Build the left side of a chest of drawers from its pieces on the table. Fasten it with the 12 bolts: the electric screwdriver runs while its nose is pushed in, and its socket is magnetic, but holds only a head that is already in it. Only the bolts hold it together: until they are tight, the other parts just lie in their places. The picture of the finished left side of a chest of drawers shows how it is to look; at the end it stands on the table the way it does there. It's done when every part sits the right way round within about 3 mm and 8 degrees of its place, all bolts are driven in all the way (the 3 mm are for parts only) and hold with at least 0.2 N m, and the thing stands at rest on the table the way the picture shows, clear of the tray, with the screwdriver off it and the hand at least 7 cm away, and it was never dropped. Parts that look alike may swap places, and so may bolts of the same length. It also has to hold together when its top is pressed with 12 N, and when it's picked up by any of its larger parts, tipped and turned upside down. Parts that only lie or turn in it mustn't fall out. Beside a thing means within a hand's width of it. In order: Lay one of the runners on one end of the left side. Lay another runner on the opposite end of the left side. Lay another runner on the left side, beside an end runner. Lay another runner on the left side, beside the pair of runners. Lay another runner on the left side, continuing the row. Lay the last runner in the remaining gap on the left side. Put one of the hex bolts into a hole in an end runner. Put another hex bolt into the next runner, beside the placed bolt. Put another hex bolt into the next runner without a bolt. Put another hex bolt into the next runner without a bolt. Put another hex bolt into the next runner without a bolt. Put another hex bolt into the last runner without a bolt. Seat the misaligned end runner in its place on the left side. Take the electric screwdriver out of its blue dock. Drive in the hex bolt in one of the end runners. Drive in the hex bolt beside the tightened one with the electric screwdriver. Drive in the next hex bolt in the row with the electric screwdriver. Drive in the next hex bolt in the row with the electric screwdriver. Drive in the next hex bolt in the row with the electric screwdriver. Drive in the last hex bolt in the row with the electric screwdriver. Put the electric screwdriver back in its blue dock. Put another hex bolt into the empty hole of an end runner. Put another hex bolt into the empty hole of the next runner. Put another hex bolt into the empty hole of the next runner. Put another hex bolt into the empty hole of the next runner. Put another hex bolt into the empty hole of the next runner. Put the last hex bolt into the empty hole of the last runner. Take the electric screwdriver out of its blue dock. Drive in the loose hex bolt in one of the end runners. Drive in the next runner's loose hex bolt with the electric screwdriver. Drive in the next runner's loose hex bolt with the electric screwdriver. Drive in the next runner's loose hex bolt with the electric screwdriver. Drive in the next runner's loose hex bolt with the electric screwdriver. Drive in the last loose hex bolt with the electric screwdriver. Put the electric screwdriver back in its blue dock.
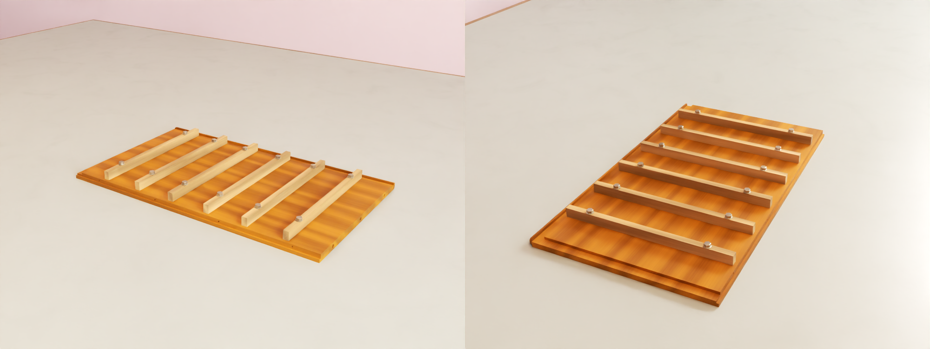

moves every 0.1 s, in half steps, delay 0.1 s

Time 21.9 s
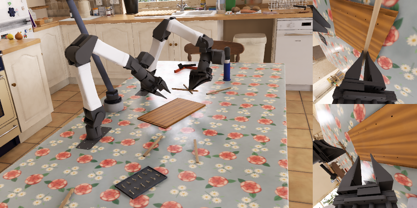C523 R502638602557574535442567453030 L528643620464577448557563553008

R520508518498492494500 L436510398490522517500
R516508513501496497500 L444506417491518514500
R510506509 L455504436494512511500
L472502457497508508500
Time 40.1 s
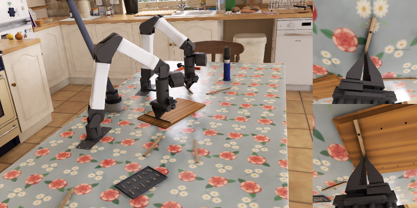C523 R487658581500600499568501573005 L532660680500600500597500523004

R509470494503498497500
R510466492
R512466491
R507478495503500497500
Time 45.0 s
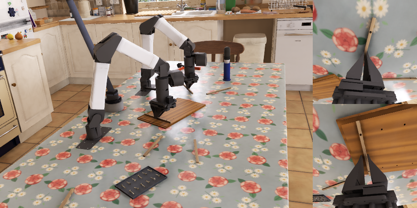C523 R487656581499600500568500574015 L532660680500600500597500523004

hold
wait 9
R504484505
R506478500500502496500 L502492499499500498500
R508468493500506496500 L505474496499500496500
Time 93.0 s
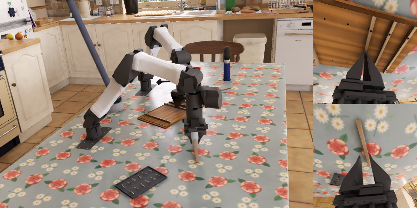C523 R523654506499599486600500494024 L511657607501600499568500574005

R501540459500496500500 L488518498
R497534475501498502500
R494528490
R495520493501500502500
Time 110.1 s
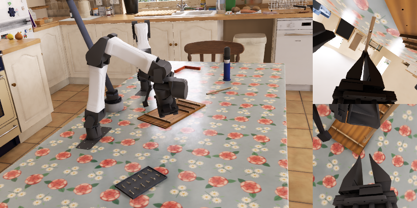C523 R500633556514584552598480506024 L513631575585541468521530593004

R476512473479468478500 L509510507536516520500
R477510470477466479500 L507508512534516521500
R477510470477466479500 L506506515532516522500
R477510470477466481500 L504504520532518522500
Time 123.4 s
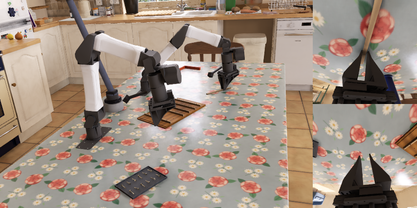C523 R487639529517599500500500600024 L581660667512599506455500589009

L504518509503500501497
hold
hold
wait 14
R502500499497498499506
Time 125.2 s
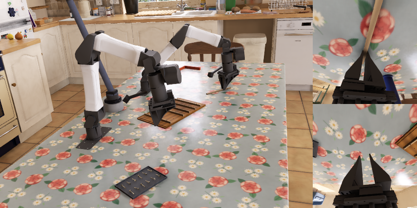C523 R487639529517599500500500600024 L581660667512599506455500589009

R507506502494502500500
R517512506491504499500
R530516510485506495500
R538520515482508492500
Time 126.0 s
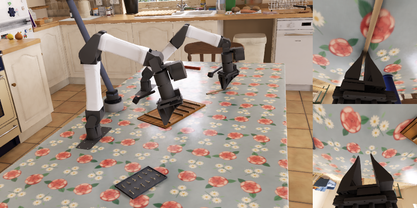C523 R499642534527594481511517598030 L581660667512599506455500589009

R547508533481512479500 L507482506501498497500
R546508536481514479500 L508456503500498494500
R546508540483514479500 L504444500496494495500
R545506544486512475500 L498436501492488497500
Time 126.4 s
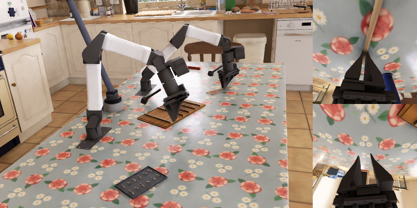C523 R508641540539587468522525594030 L581657667511599506455500589009

R545502549488512475500 L493442498487482499500
R546500551489512472500 L489452494481476501500
R543500554491512471500 L488466485477472502500
R544496558494512468500 L483474468474472504500
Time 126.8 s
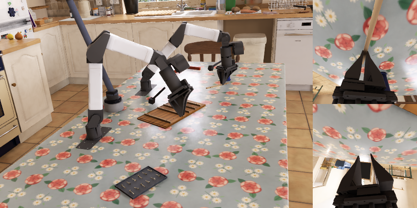C523 R517640550551576460534525591030 L579651666509600497444507582009

R541496561496512467500 L470478445471474509500
R538496563498512467500 L461478427471478514500
R535494566499512466500 L455476419470478516500
R529492568501512465500 L448474413471480518500
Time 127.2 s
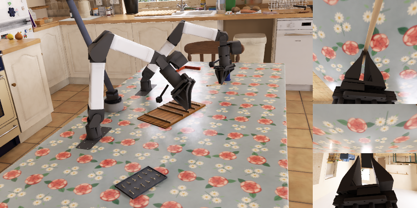C523 R524637561563563456545517588030 L573649656502598480431516570009

R523492568503512464500 L447468414471480520500
R519492570505510464500 L447464415474480521500
R513490572508510465500 L447462420475480523500
R510490575509510464500 L447462424475480525500
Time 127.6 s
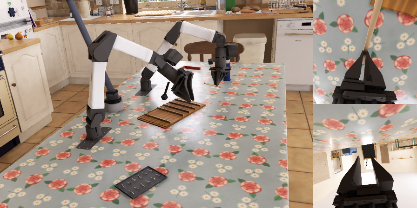C523 R528634575574549454553501585030 L564644641491593463420516558009

R506488575511510463500 L447460431474480527500
R502486577513508463500 L443460432475480529500
R498484576514508464500 L444460434478482530500
R494482578516508464500 L440460435480484531500
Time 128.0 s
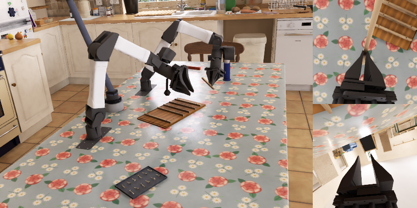C523 R529629589582535454555480581030 L554639629480583449412507547009

R488482580518508463500 L437458432482490531500
R486478579520506462500 L429460434485494527500
R482476574522504463500 L427462434487498527500
R483478565521504466500 L428466442490500523500
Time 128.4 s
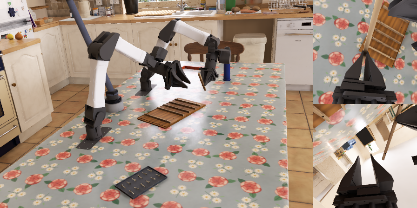C523 R526624603587521455550457575030 L543634617467573440410494543009

R489488549518504474500 L443472454492502518500
R499500530512504482500 L459480467494502511500
R508510510 L477484479494502507500
R514514497 L485486489
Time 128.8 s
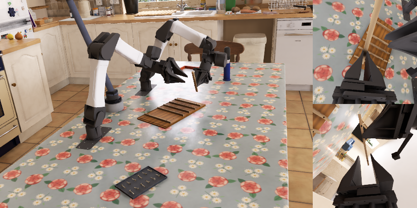C523 R525621610588514455544443569030 L535632611460568439411487544009

R509514496 L491488493
hold
hold
R504514494
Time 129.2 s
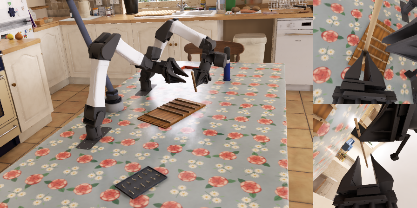C523 R526621610589513456543442569030 L535631611459568439411487545009

hold
hold
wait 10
R503514497497500503495
R507516495
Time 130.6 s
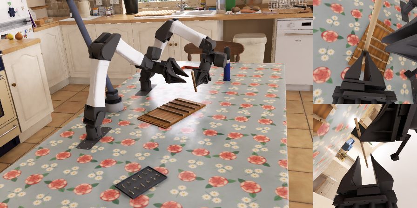C523 R526621610588513455544442569030 L535631611459568439411487545009

R512518493497500503496
R523522487
R530524484
R532522483
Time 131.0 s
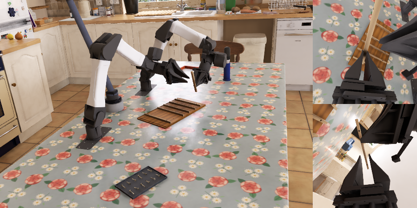C523 R529623609588514455544443569022 L535631611459568439411487545009

R531518486500498500500
R526512490
R519506495500500500500
R511506496500500500500
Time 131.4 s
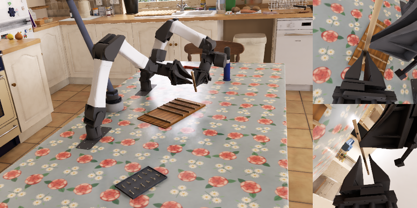C523 R534623606589513456543442569022 L535631611459568439411487545009

hold
hold
R506508500498500501495
hold
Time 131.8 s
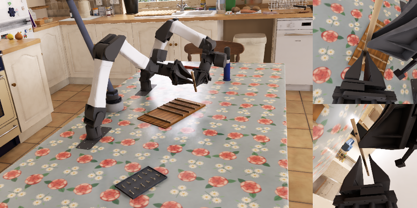C523 R534623606589513456543441569022 L535631611459568439411487545009

R504508500499500503495
R504506500501500502495
R506506500500500500495
R506502500500500500497
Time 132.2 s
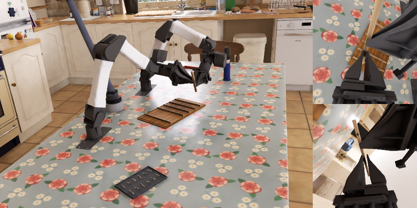C523 R534624606589513455543442569009 L535631611459568439411487545009

R505502502502500499497
hold
R505500502502498499497
hold
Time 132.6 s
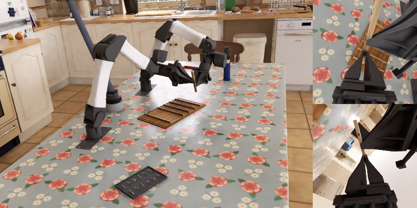C523 R534624606588513455544443570005 L535631611459568439411487545008

hold
R505500502504500499504
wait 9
L494488496498500501515
hold
hold
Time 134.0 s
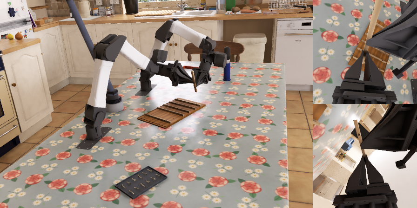C523 R534624606588513455544443570005 L535631611459568439411487544023

hold
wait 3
R507494502503498501500 L500490500
R508486499501496504500 L510494509
R513484495502494510500 L515490516499502498500
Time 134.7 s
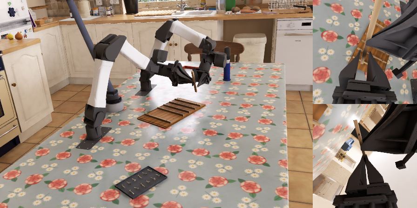C523 R535625606589514456544445571005 L534631611459568439412487545023

R516486492500490517500 L518484525
R515488488501488523500 L516482530498506490500
R511490485502488527500 L509482535499512481500
R504492483503488529500 L501488534497520471500
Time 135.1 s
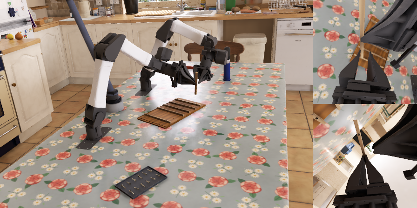C523 R537627604588527462547455576005 L536628615460569440413492549023

R498494479504488533500 L495496536496524467500
R489494478505488535500 L491498538495526465500
R483494474506490536500 L489502539497528465500
R476492473508492536500 L492506540497528465500
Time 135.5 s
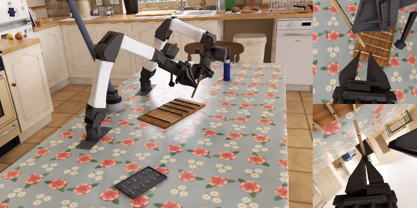C523 R536630600582548469550468580005 L535629621466576444422510562023

R469490469509494535500 L494510539499528464500
R460486469512496536500 L495512543499528466500
R453482469513496538500 L495510543499530466500
R448480471515498537500 L497510542500530468500
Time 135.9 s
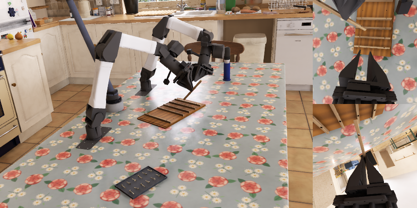C523 R528632595567569474554479582005 L533631628472582450439525575023

R444480473517500536500 L500510543500530468500
R447490476515502533500 L501510545503532469500
R457502483511502528500 L501508545503532469500
R463512487510502524500 L501510545503532469500
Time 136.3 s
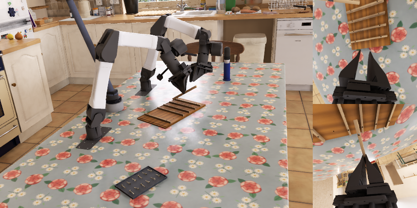C523 R519633590549585479557487581005 L533634635479587456461534585023

R468520489509504522500 L501512547503530471500
R465532488510506526500 L504512548506530472500
R452550487513506533500 L508510546506532472500
R441562487514506542500 L508510546506534472500
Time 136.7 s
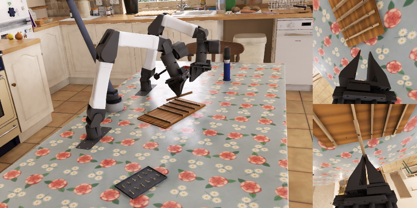C523 R512637588536592485560490579005 L533636642486592462485536592023

R434564490515508544500 L508510546507534474500
R434556492517510543500 L508508548509532473500
R434548492518512540500 L510506548509532475500
R444542494515512533500 L510504548509532475500
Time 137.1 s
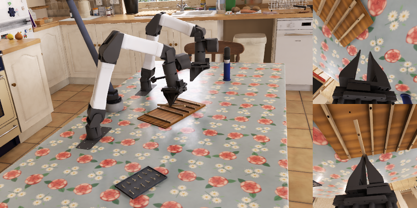C523 R501647587511599494565497576005 L534638650494595469510531595023

R455538501512510525500 L511506549510534477500
R469536508507506519500 L511506549510534477500
R480534514 L513504549511534479500
R488530513502502506500 L515502548513534478500
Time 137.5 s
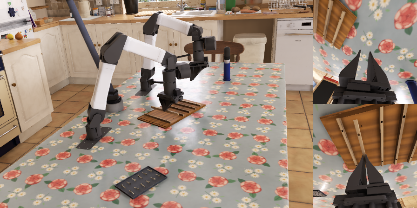C523 R496652587500600500568500573005 L536639658501597476534522592023

R490524513 L515500548513532480500
R492520512 L515498548514532482500
R494518511 L512496547512530482500
R495516509 L512496542513528484500
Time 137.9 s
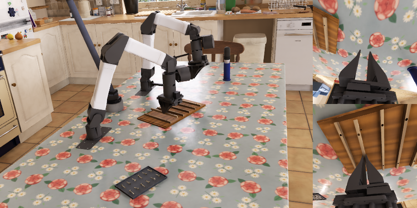C523 R495655588500600500568500573005 L538640666509598484554509584023

R494514507 L510496537512524487500
R493512505 L508496527509518490500
R493512505 L505498519505510491500
L505498513502506495500
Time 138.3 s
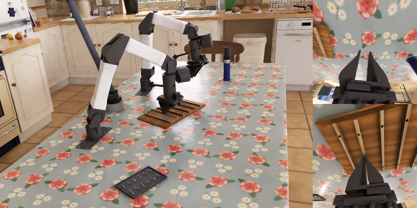C523 R495656589500600500568500573005 L539639671513598489564500577023

hold
hold
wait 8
R494512507
R495514509
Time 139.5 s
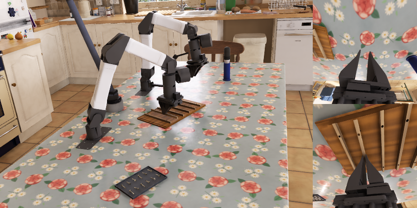C523 R495656589500600500568500573005 L539639672513598489565500576023

R495514509
R495516509
R492516507
R492516507
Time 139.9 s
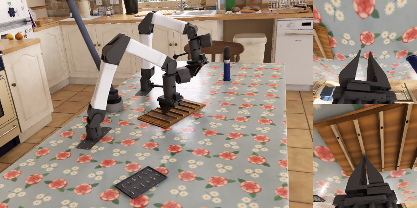C523 R495657589500600500568500573005 L539639672513598489565500576023

R494516507
hold
hold
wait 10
R493510505501500502515
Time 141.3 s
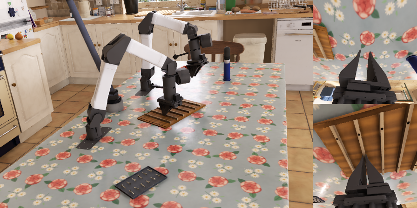C523 R495658590500600500568500573005 L539639672513598489565500576023

R493510505501500502510
R493510505
hold
R497498503501498502500
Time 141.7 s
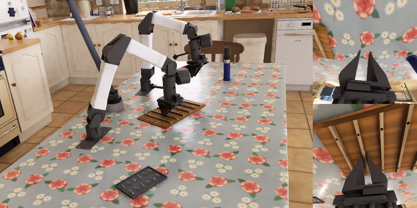C523 R495658590500600500568500573015 L539639672513598489565500576023

R501482504501496497500
R503474503500496496500
R508470503
R510472505
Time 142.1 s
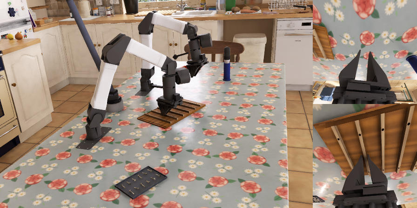C523 R495657590499600500568501574015 L539639672513598489565500576023

R509476505502496493500
hold
hold
hold
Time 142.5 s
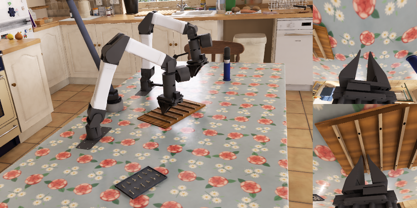C523 R495655590501600500567499574015 L539639672513598489565500576023

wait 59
R504486500
R508474493500500496500
R514462482
R525452464500502496500
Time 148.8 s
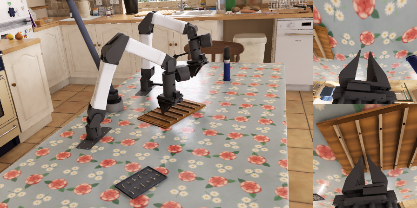C523 R495653589500600500567500574015 L539639672513598489565500576023

R536456443500502496515
R541474424500502496500
R540490411501502497500
R537498404501502497500
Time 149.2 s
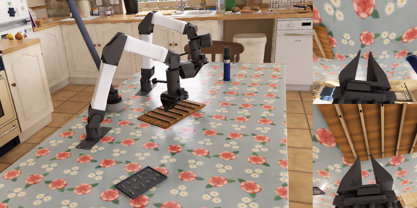C523 R502648577503600500568498573030 L539639672513598489565500576023

R535498398
R528498397499502498500
R523498394499502498500
R517498390501502497500
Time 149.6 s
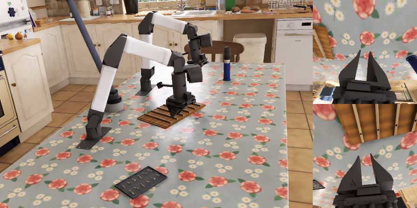C523 R507647558505600500569497572030 L539639672513598489565500576023

R514496387500500496500
R507494388
R501494388499502496500
R496496386
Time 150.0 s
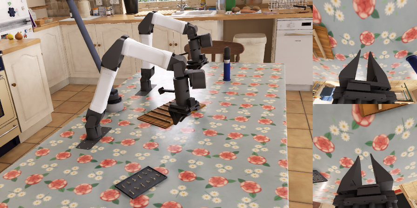C523 R509646537508600499570496572030 L539639672513598489565500576023

R489498386499502498500
R486498387499500496500
R478498390499502496500
R472498391
